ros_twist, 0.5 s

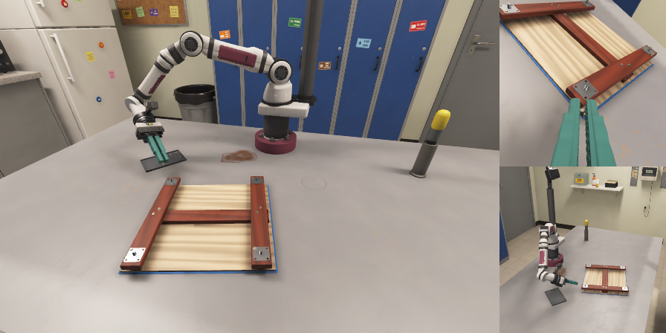R 340 -293 79, 53 67 -52, 84 -49 22, 6. Camera 867 158 434, -81 -26 -52, -29 96 -2

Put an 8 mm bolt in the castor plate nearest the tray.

twist: {linear: {x: 0.016, y: 0.022, z: -0.026}, angular: {x: 0.33, y: 0.23, z: -0.59}}
gripper: {position: 0.000}
